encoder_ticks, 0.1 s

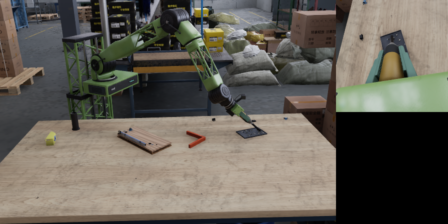R joints 8 60 88 90 36 47, 1072 8 95, 49 52 -70, 73 -69 0, 34. Torso joints 700. Base. Camera 1610 -1726 845, -48 80 -37, 86 51 -3
2135,2726,3054,3067,2452,2583,34,700,0,0,2048

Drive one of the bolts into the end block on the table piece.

2133,2726,3053,3055,2446,2595,23,700,0,0,2048
